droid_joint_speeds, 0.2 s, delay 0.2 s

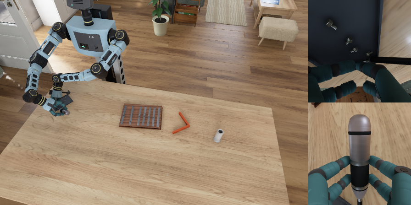R joints 63 22 -65 54 101 -81 42, 550 -69 78, -20 59 -78, 90 -20 -38, 25, tips 18 -21 131, 19 21 130, -19 21 130, -19 -21 130. L joints 61 -16 -94 62 32 -66 -49, 482 -198 18, 51 -19 -84, 68 68 26, 0, tips 1 0 132, 19 -13 105, -19 -13 106, -19 13 106. Torso joints 662. Base. Camera 1204 741 1166, -62 -15 -77, -23 97 -1

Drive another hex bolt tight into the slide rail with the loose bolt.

[0.00, -0.02, 0.00, -0.06, 0.00, 0.00, -0.04, 0.91, 0.000, 0.000, 0.000, 0.000, 0.000, 0.000, 0.000, 0.000, 0.000, 0.000, 0.000, 0.000, -0.01, 0.00, -0.01, -0.01, -0.01, 0.01, 0.00, 1.00, 0.000, 0.000, 0.000, 0.000, 0.000, 0.000, 0.000, 0.000, 0.000, 0.000, 0.000, 0.000, 0.000, 0.000, 0.000, 0.00]
